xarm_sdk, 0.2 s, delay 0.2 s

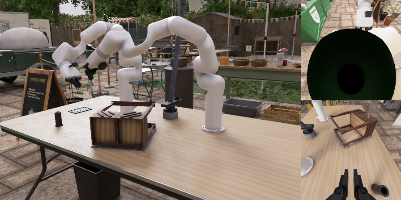R 374 -457 245, 6 76 -65, 100 -9 0, 11. L 482 -190 359, -7 -76 -64, -100 9 0, 29. Camera 1466 958 544, -77 -59 -23, -60 80 -3
right.set_servo_cartesian([374.4, -456.7, 244.6, -179.9, -49.4, 85.0])
right.set_gripper_position(109)
left.set_servo_cartesian([482.2, -190.3, 359.3, 179.9, -50.0, -94.8])
left.set_gripper_position(281)

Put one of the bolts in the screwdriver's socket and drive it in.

right.set_servo_cartesian([348.3, -506.1, 191.5, -179.9, -39.3, 85.0])
left.set_servo_cartesian([482.3, -189.9, 360.1, 179.8, -50.0, -94.8])
left.set_gripper_position(0)
